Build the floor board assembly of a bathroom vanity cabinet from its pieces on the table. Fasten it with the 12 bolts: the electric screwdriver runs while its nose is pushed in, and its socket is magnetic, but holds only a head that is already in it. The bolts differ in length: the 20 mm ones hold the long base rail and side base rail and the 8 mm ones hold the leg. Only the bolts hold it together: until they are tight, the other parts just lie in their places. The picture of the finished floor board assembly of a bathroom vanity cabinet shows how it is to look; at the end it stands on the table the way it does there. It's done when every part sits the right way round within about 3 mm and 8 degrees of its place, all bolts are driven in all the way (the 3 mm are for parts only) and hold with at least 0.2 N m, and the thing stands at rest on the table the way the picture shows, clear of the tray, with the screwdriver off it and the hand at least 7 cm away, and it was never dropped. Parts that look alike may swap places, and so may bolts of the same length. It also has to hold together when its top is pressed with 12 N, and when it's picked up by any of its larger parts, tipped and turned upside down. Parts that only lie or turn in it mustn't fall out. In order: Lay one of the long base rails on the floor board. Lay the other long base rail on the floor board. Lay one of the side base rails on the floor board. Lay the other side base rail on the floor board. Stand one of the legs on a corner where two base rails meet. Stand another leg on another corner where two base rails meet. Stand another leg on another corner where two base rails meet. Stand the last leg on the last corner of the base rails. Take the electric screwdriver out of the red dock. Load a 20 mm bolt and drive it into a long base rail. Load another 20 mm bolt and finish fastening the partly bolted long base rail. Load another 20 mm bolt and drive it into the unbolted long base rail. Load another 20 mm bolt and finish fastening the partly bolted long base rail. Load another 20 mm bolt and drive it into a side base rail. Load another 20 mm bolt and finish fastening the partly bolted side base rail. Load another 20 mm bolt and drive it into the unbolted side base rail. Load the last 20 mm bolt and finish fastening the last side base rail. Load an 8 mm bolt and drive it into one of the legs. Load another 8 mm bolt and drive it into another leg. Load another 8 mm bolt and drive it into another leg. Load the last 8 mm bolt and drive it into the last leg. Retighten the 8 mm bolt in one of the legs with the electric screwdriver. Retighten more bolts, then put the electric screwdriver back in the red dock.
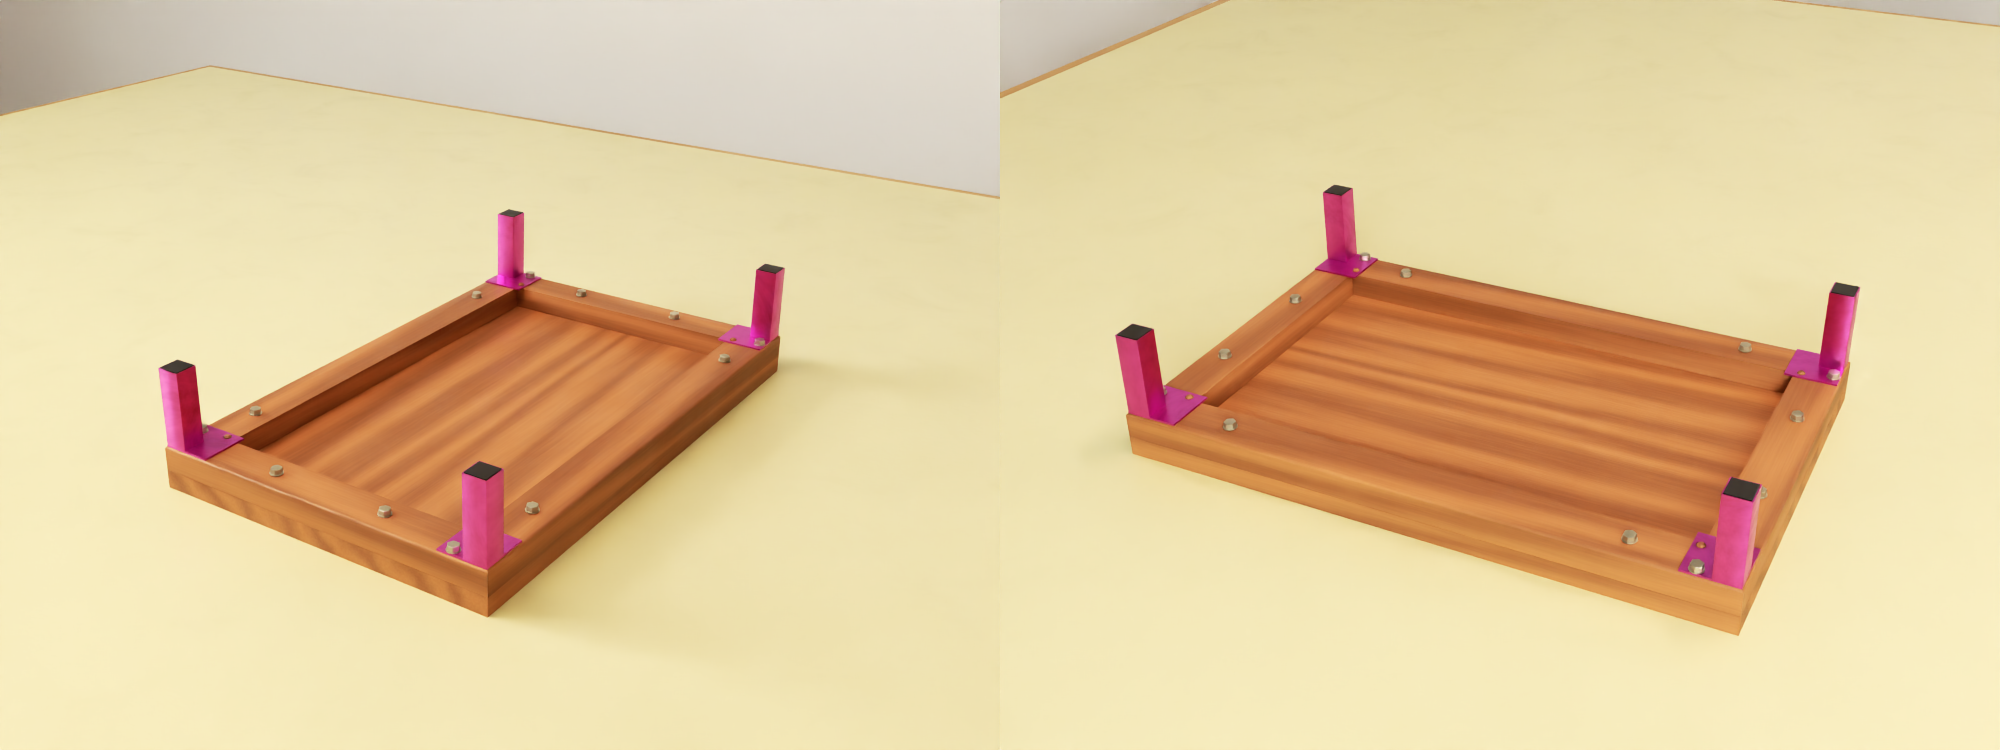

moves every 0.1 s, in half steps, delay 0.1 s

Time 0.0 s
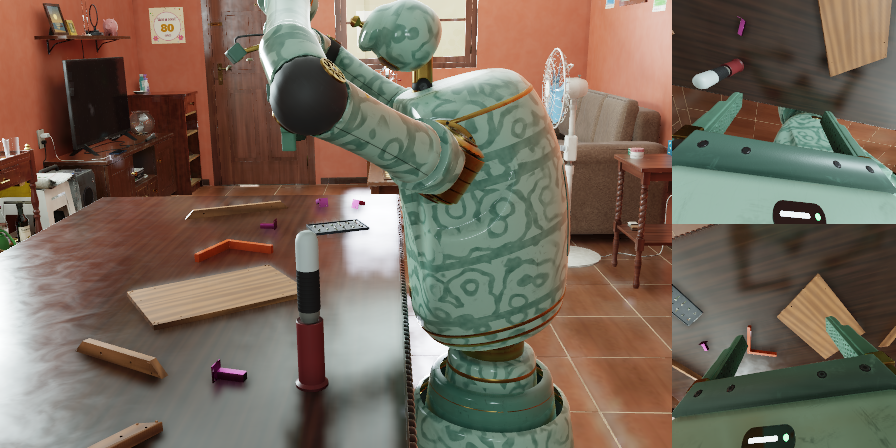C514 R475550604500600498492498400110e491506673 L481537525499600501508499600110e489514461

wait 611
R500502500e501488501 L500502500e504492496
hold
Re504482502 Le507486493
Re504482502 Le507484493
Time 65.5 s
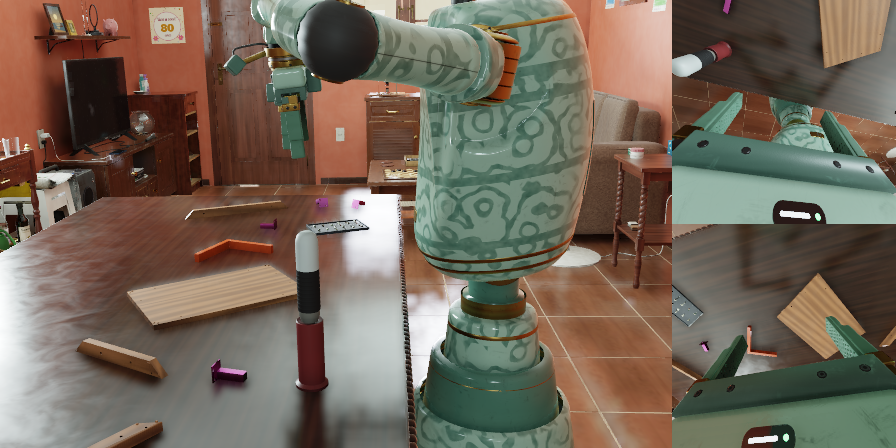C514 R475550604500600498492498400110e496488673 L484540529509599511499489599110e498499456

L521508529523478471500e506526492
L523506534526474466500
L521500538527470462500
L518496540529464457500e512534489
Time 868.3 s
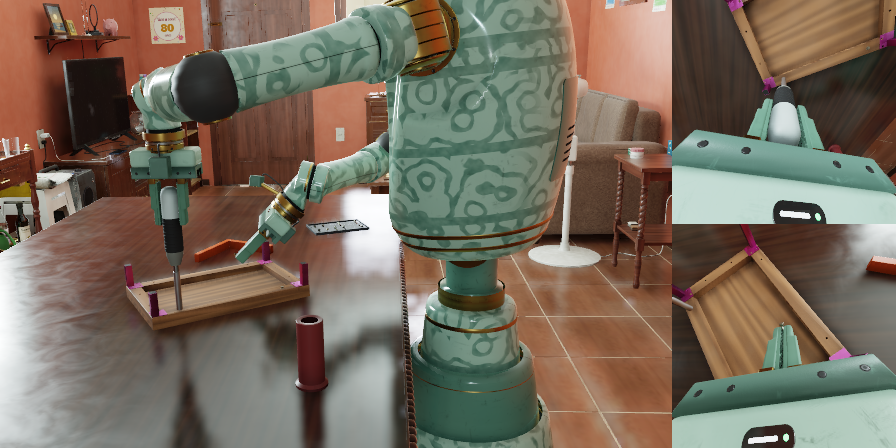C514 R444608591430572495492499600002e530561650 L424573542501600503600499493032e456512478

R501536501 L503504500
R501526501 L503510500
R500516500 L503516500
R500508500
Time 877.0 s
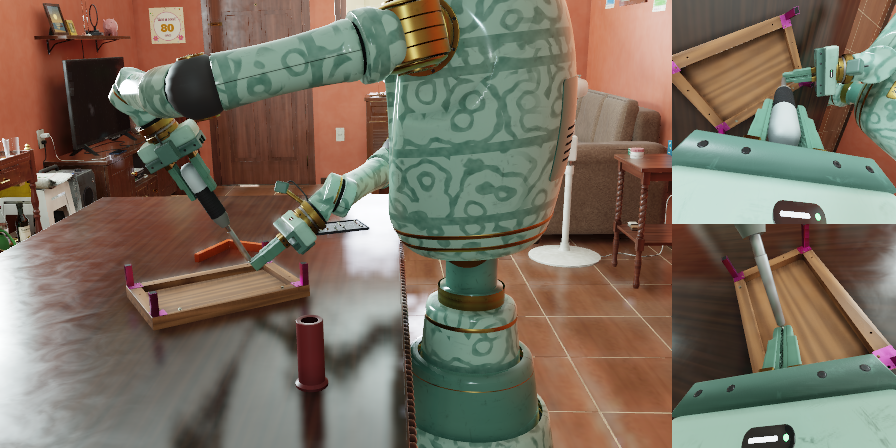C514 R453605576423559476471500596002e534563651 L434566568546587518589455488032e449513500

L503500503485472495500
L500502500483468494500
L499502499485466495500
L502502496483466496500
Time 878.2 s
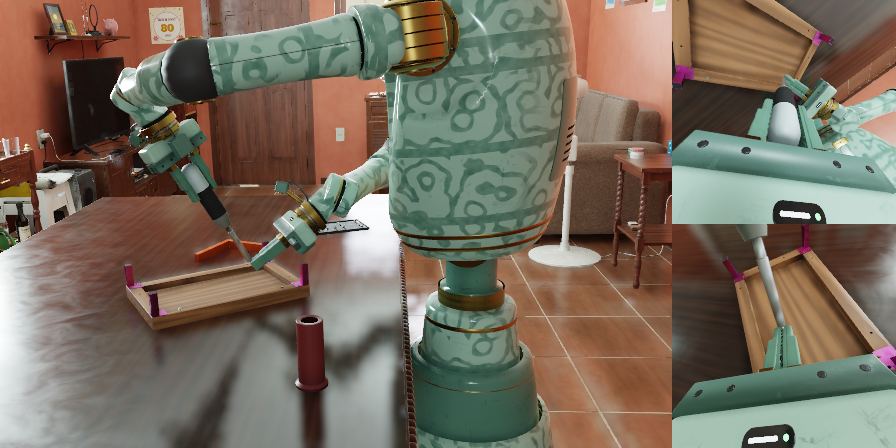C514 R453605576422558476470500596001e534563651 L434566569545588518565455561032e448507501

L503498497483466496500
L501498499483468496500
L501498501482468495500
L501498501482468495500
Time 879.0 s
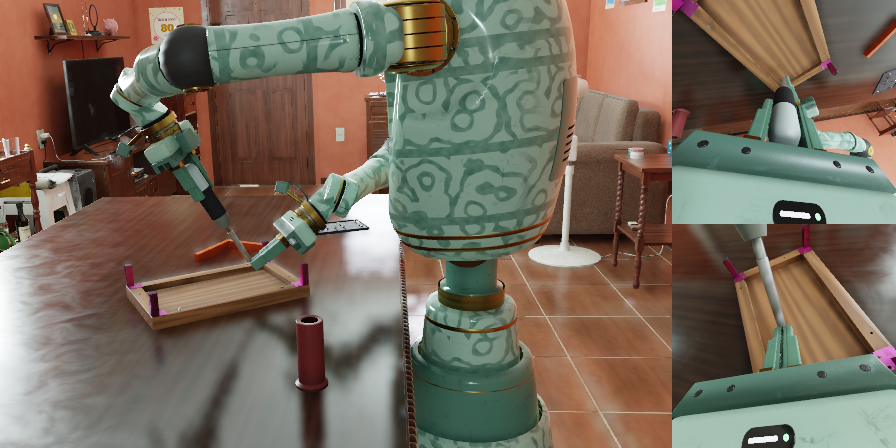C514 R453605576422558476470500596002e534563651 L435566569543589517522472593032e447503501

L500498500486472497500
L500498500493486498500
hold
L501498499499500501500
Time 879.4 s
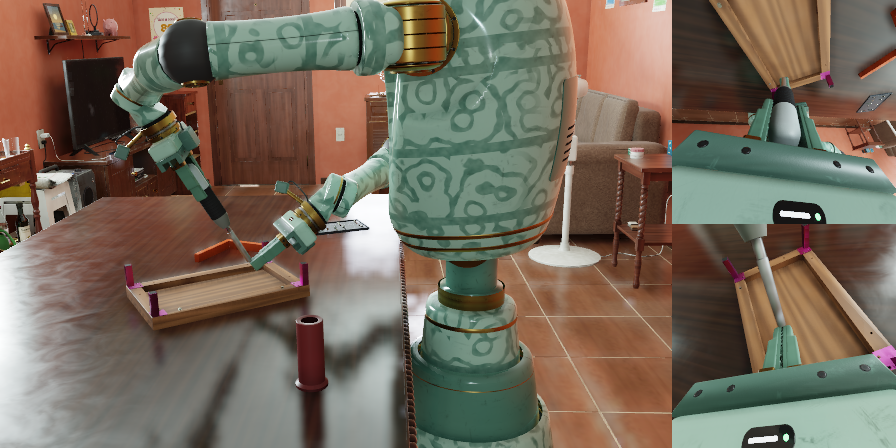C514 R453605576422558476470500596001e534563651 L435566570543589516503480598032e447501502

hold
hold
L500498500
hold
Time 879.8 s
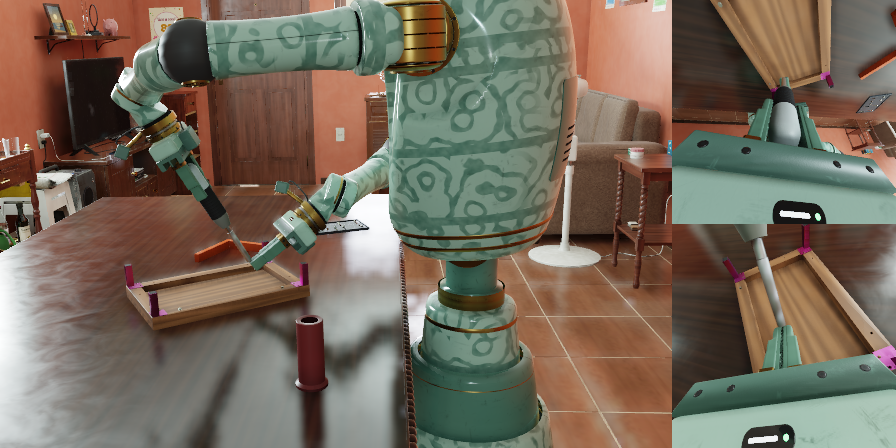C514 R453605576422558476470500596002e534563651 L435566570543589516503481598032e447501502

hold
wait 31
R500498500500500500515
R500498500500500500512
hold
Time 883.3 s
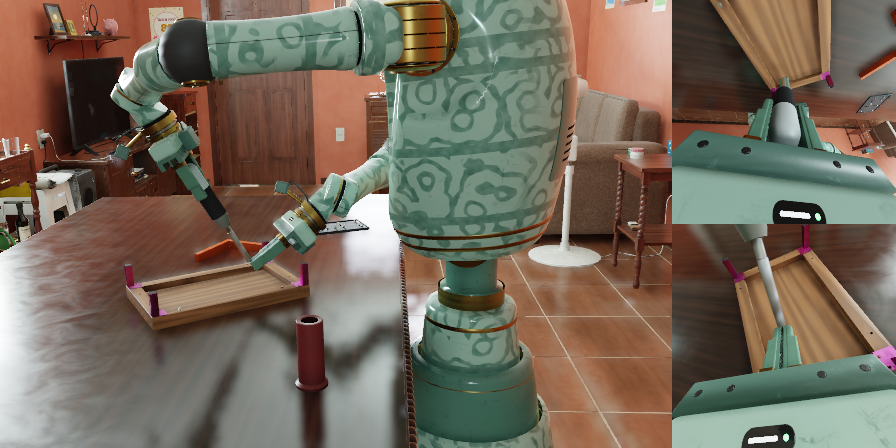C514 R453605576422558476470500596010e534563651 L435566570543589516503481598032e447501502

hold
R503500500
R506496500
R511492503
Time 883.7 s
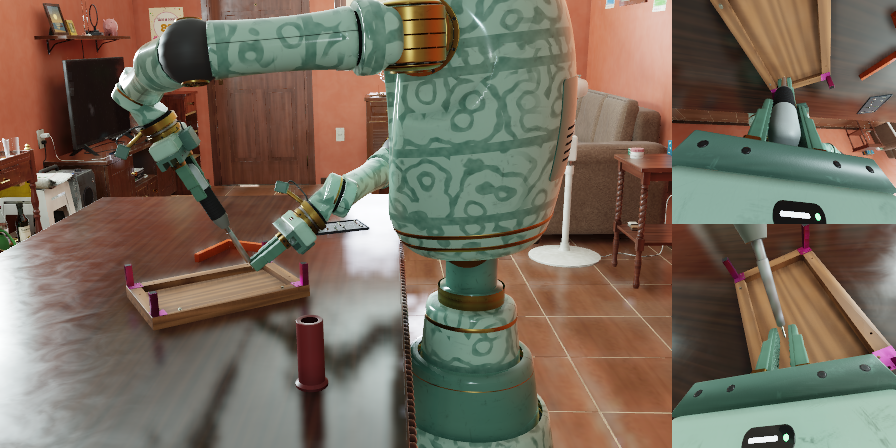C514 R453605576422558476470500596014e534563651 L435566570542589516503481598032e447501502

R517488509500502500500
R523488519499506499500 L500498500501502501500
R527490538496512493500 L497496500501508501500
R529494558494518487500 L493494504503514503500
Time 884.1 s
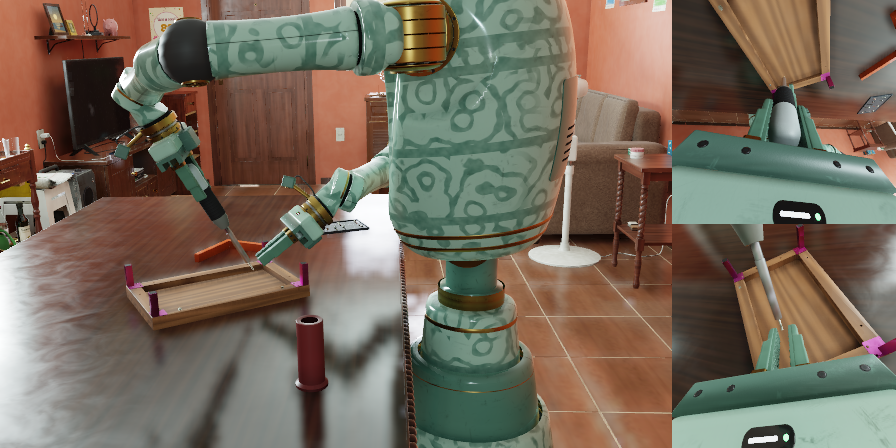C514 R458603579423559478473501596014e537563653 L434566570542589516504481598032e447501502

R529500576489526483500 L485492508504522507500
R530504589490532480500 L481490509505530512500
R531504596490536477500 L477488510505536512500
R531504599488536475503 L474490510506542513500
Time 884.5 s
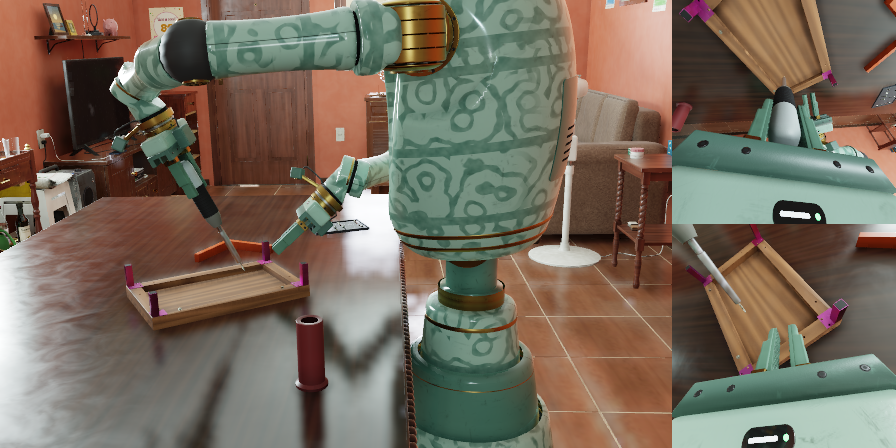C514 R464603596428568488494511599014e546563661 L431565571539592511524479595032e447501506

R530504598488536478500 L471492510506542513500
R531506599488536478497 L471492510508542515500
R531506599488536475500 L470490511508542515500
R530506598488538475500 L468488513506542513500
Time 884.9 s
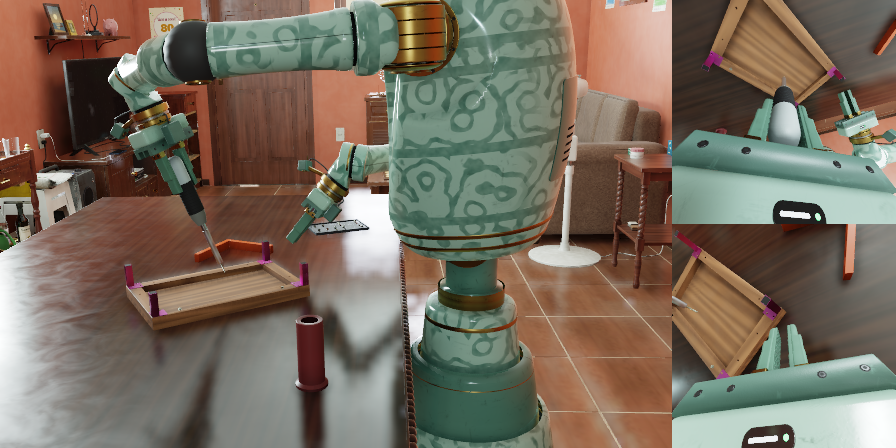C514 R471604617439579499523519596012e555560670 L424563573531595504555478581032e446501513

R527506597490538477500 L470490511506542513500
R530506598488536475500 L471490513508544515500
R531504596488536475500 L471490513508544515500
R531502596490536477503e521472532 L471490513506542513500
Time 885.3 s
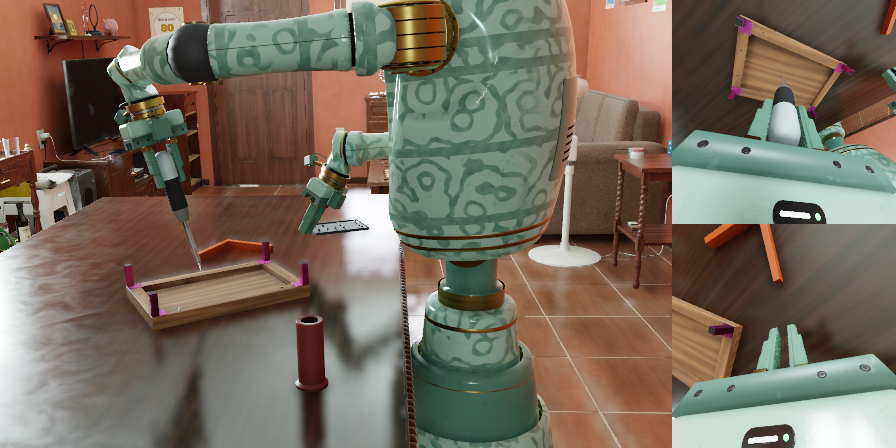C514 R477605638455589506551520583012e561555678 L417562576522598500580482557032e447502518

R530504595490536477500 L470490511506542513500
R531506593487536477497 L471490513508542515500e502496514
R531504593487536477500 L468490513508542515500
R534502594488536475500 L471490513506542513500
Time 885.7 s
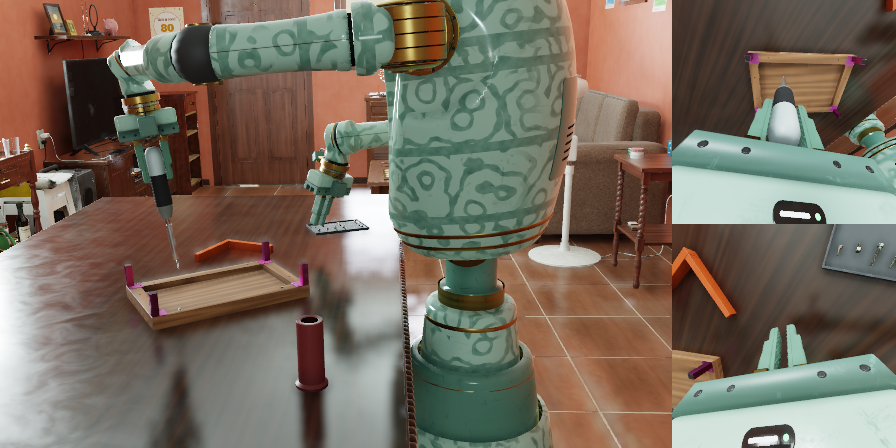C514 R483606659473596507575516564010e565548685 L410560578512599500595488527032e447502522

R534502594488534475500 L474494513506538513500
R531502591488534478500 L477500513505532512500
R532504585488534478500 L483508511505526509500
R528506575491530481503 L490516507503518506500
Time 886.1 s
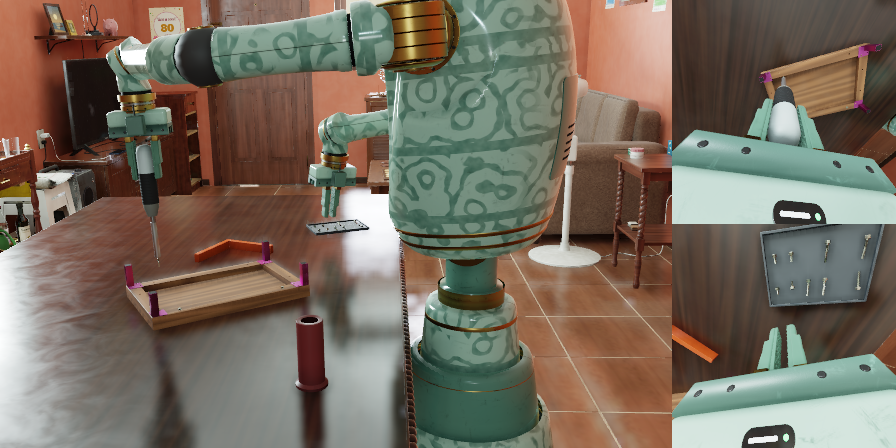C514 R491606679491600503591507541010e567540691 L404560581504600502600496500032e448503525

R520512558494522484500 L494520503501510504500
R515518540496514490497 L497520500
R509518519499508496500 L500514500501502501500
R505514506 L500506500
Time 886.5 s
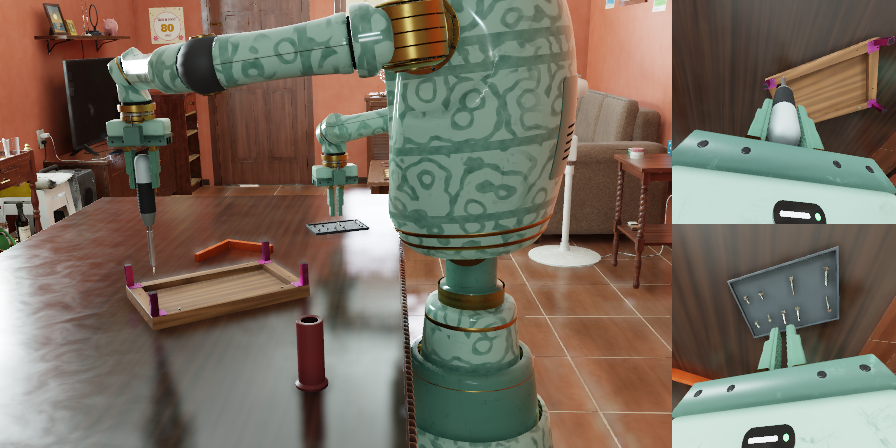C514 R495610691501600498596499527009e566538692 L402565582501600503600499493032e448506526

L501502499
hold
hold
hold
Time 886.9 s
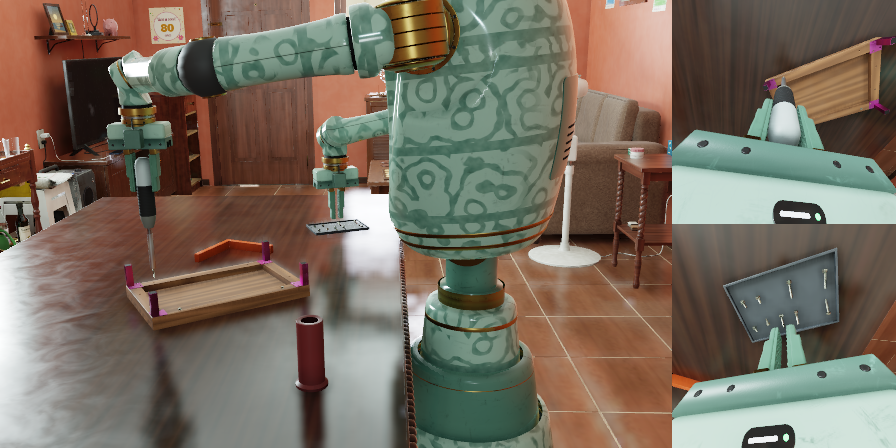C514 R495611691501600498597499526009e566538692 L402566582501600503600499492032e448507526

R500500500
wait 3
R501498499
hold
R501498499499500499500
hold
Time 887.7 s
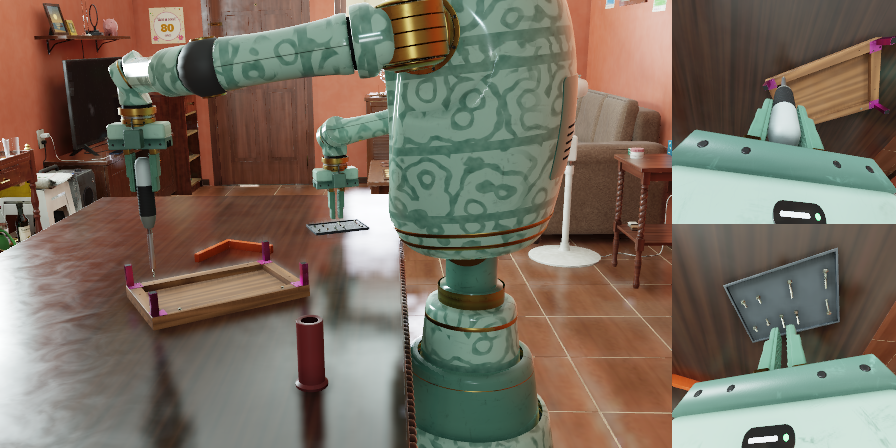C514 R495611691502600498597499526009e566539692 L403566582501600503600499493032e448507526

R500500500500500500500
hold
hold
R501498499
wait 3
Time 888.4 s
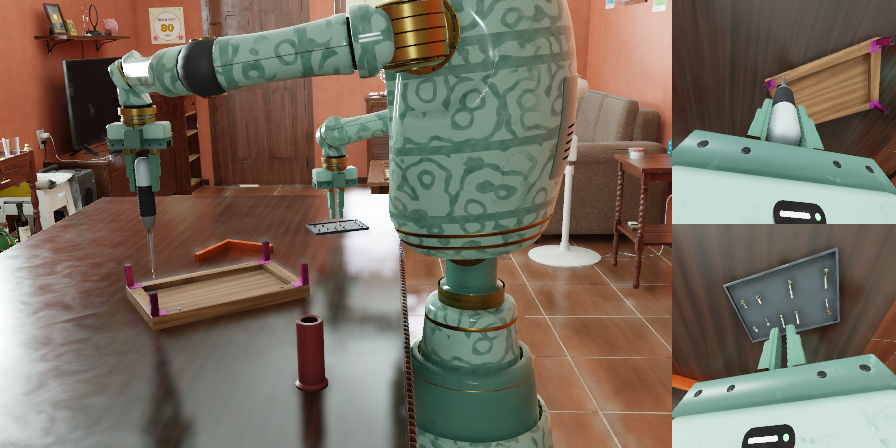C514 R495611691502600498597499526009e566539692 L403566582501600503600499493032e448507526

hold
hold
hold
hold
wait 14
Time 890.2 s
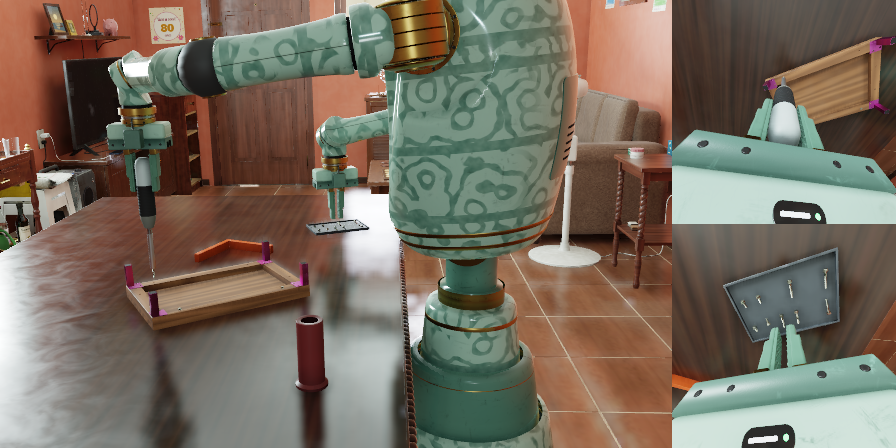C514 R495611691502600498597499526009e566539692 L403566582501600503600499493032e448507526

hold
hold
hold
hold
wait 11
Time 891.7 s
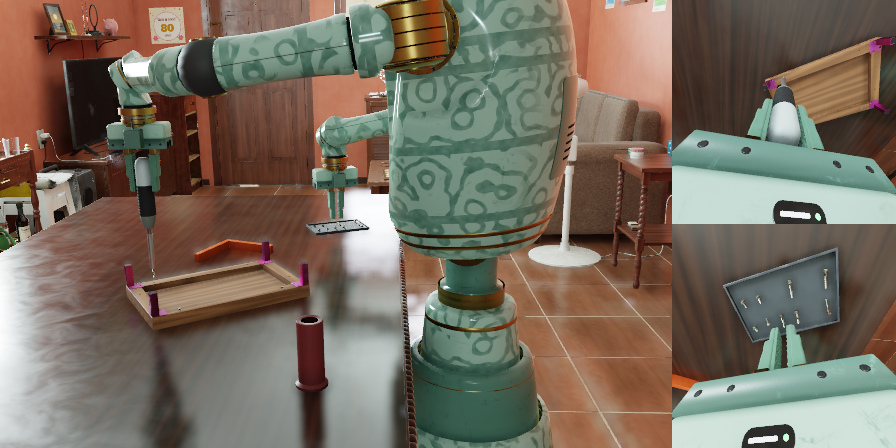C514 R495611691502600498597499526009e566539692 L403566582501600503600499493032e448507526

hold
hold
hold
hold
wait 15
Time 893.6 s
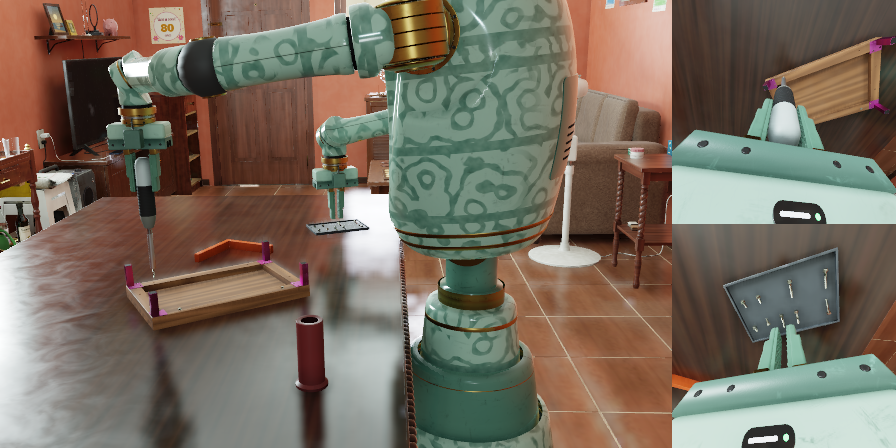C514 R495611691502600498597499526009e566539692 L403566582501600503600499493032e448507526

hold
hold
hold
hold
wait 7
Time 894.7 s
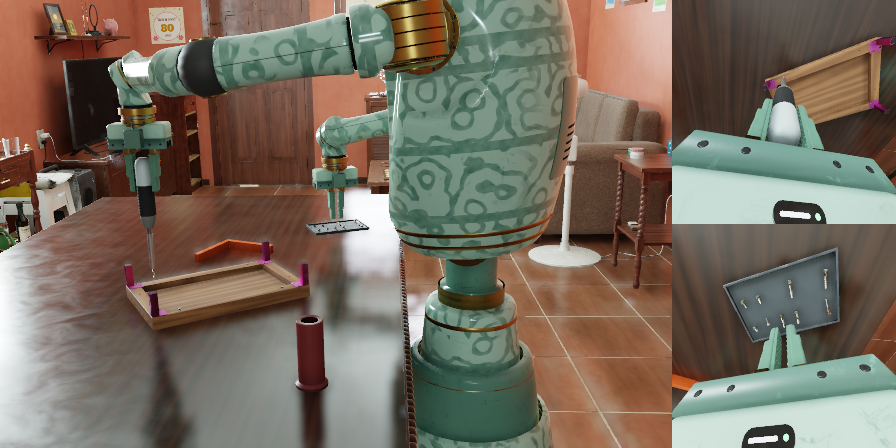C514 R495611691502600498597499526009e566539692 L403566582501600503600499493032e448507526

hold
hold
hold
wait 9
L502498496
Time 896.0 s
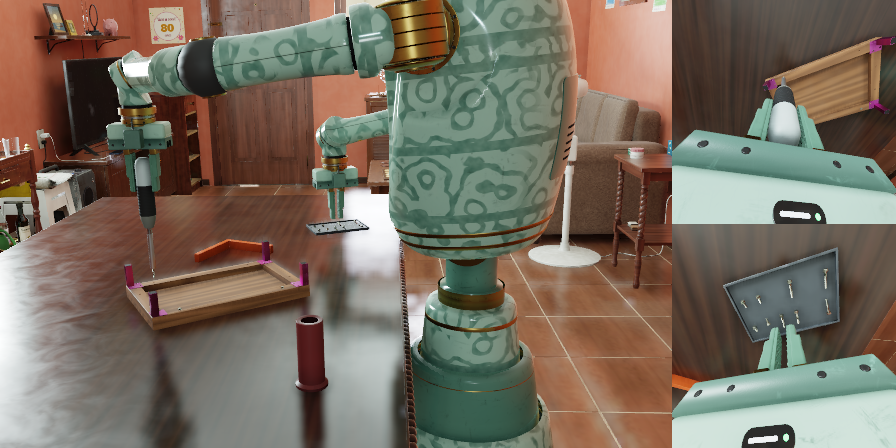C514 R495611691502600498597499526009e566539692 L403566582501600503600499493032e448507526

L502502493
L502506493
L502504496
L500502497
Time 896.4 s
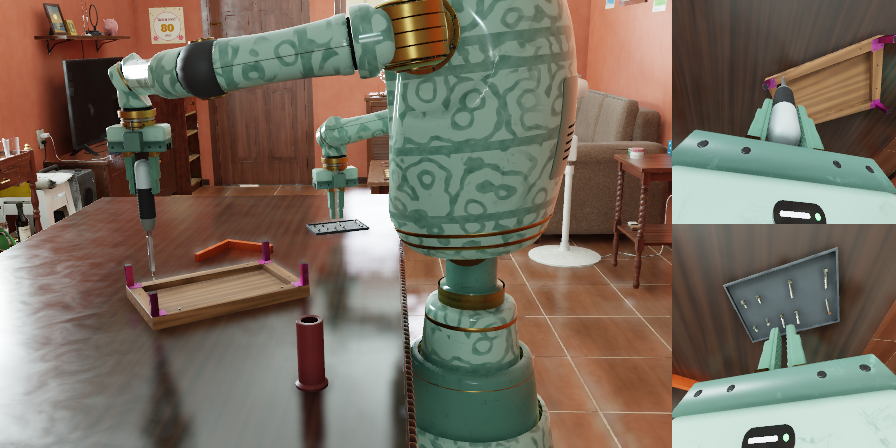C514 R495611691502600498597499526009e566539692 L403567581501600503600499493032e448508525

L501502499
L501502499
L500502500
hold
